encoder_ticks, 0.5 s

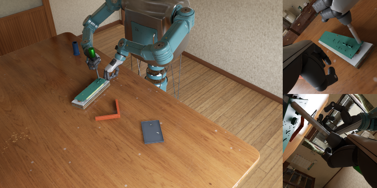R joints 25 48 -41 113 -32 12 -4, 519 -107 164, 94 34 -5, -33 93 14, 0, tips 35 64 103, 20 38 67, 6 38 67. L joints 90 15 -106 115 36 -82 100, 440 -12 72, 1 0 -100, -98 17 -1, 2, tips 18 -35 106, 18 -60 108, 6 -43 74. Torso joints 256. Base. Camera 1345 928 1044, -60 -48 -64, -62 79 -1
2337,2599,1576,3339,1688,2189,2005,0,35,64,103,20,38,67,6,38,67,3075,2213,838,3354,2455,1116,3191,2,18,-35,106,18,-60,108,6,-43,74,256,0,0,2048

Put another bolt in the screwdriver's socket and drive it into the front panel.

2350,2591,1590,3288,1748,2229,2065,0,34,65,102,22,47,57,6,46,59,3075,2213,838,3354,2455,1115,3191,2,18,-35,106,18,-60,108,6,-43,74,256,0,0,2048
